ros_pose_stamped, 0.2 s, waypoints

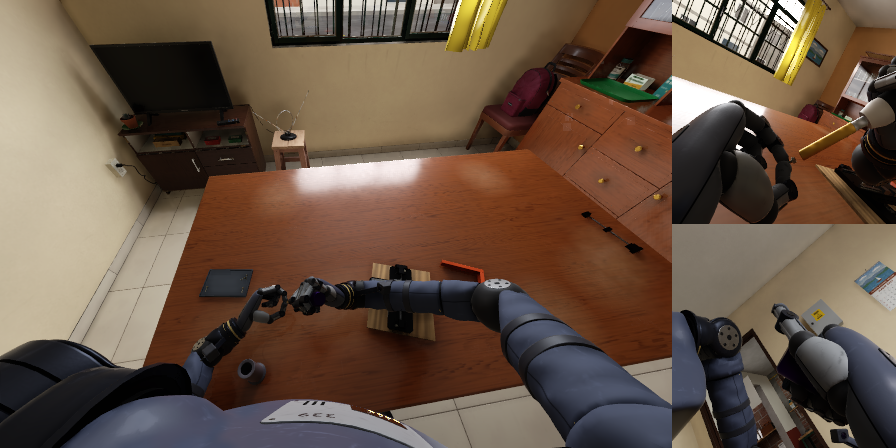R 248 105 244, -90 31 31, 44 64 64, 0, tips 64 97 78, 21 33 75, 5 29 67, -11 28 61, -27 35 69. L 335 177 82, 31 -92 -22, -89 -20 -42, 0, tips 18 -40 105, 19 -52 107, 6 -45 63, -10 -43 56, -22 -42 51. Base. Head 9 50. Camera 126 13 693, 63 10 -77, 16 -99 0
right_pose: {position: {x: 0.2480, y: 0.1048, z: 0.2437}, orientation: {x: 0.118, y: -0.576, z: -0.410, w: 0.697}}
right_gripper: {position: 0.0000}
right_thumb: {thumb_x: 0.0644, thumb_y: 0.0973, thumb_z: 0.0776}
right_index: {index_x: 0.0211, index_y: 0.0326, index_z: 0.0755}
right_middle: {middle_x: 0.0052, middle_y: 0.0295, middle_z: 0.0669}
right_ring: {ring_x: -0.0109, ring_y: 0.0277, ring_z: 0.0611}
right_little: {little_x: -0.0272, little_y: 0.0353, little_z: 0.0689}
left_pose: {position: {x: 0.3349, y: 0.1774, z: 0.0823}, orientation: {x: 0.520, y: -0.584, z: 0.574, w: 0.242}}
left_gripper: {position: 0.0000}
left_thumb: {thumb_x: 0.0177, thumb_y: -0.0399, thumb_z: 0.1055}
left_index: {index_x: 0.0191, index_y: -0.0525, index_z: 0.1070}
left_middle: {middle_x: 0.0061, middle_y: -0.0448, middle_z: 0.0629}
left_ring: {ring_x: -0.0099, ring_y: -0.0426, ring_z: 0.0562}
left_little: {little_x: -0.0220, little_y: -0.0420, little_z: 0.0508}
base: {forward: 0.0000, left: 0.0000, turn_left: 0.000}
head: {pan: 0.163, tilt: 0.873}

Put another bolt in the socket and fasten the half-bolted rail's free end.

right_pose: {position: {x: 0.2476, y: 0.1049, z: 0.2438}, orientation: {x: 0.120, y: -0.577, z: -0.410, w: 0.696}}
right_thumb: {thumb_x: 0.0644, thumb_y: 0.0954, thumb_z: 0.0794}
right_index: {index_x: 0.0213, index_y: 0.0328, index_z: 0.0697}
right_middle: {middle_x: 0.0052, middle_y: 0.0319, middle_z: 0.0608}
right_ring: {ring_x: -0.0117, ring_y: 0.0300, ring_z: 0.0569}
right_little: {little_x: -0.0273, little_y: 0.0361, little_z: 0.0656}
left_pose: {position: {x: 0.3344, y: 0.1756, z: 0.0848}, orientation: {x: 0.496, y: -0.586, z: 0.590, w: 0.249}}
left_thumb: {thumb_x: 0.0185, thumb_y: -0.0441, thumb_z: 0.1040}
left_index: {index_x: 0.0201, index_y: -0.0469, index_z: 0.1040}
left_middle: {middle_x: 0.0060, middle_y: -0.0443, middle_z: 0.0635}
left_ring: {ring_x: -0.0100, ring_y: -0.0428, ring_z: 0.0561}
left_little: {little_x: -0.0215, little_y: -0.0416, little_z: 0.0516}
head: {pan: 0.161, tilt: 0.873}
